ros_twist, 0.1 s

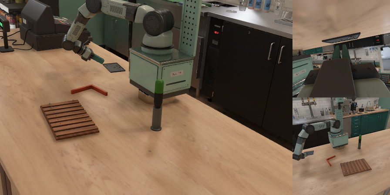R 51 -499 51, -80 27 -53, -32 -95 -1, 10. Camera 1018 1282 736, -54 -73 -41, -82 57 6

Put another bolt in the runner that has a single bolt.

twist: {linear: {x: -0.055, y: -0.051, z: -0.021}, angular: {x: 0.05, y: 0.18, z: 0.16}}
gripper: {position: 0.010}
